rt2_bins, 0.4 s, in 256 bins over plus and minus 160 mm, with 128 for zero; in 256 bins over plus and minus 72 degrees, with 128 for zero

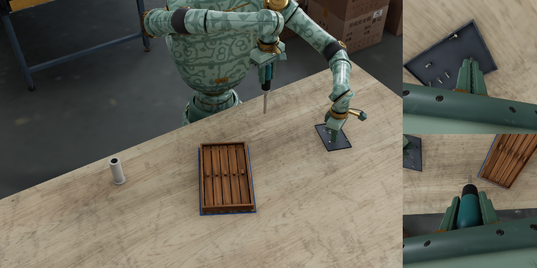R 530 59 358, 0 1 -100, 40 -92 -1, 31. L 567 334 27, 2 0 -100, 69 -72 1, 2. Base. Camera 1769 -415 1374, -71 14 -69, 24 97 -5

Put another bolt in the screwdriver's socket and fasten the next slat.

0 128 128 128 128 128 128 255 124 100 165 153 108 111 250 128 128 128
